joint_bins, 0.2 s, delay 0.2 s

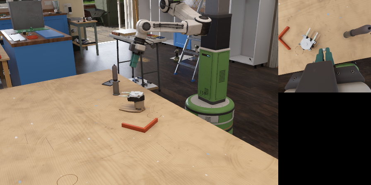R joints -91 73 91 112 -67 -77 -18, 735 211 224, 34 0 -94, -5 -100 -1, 11. Torso joints 489. Base. Camera 1448 1585 645, -45 -82 -36, -87 49 -4

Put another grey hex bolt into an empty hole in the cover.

109 113 137 113 131 157 161 0 128 128 128 128
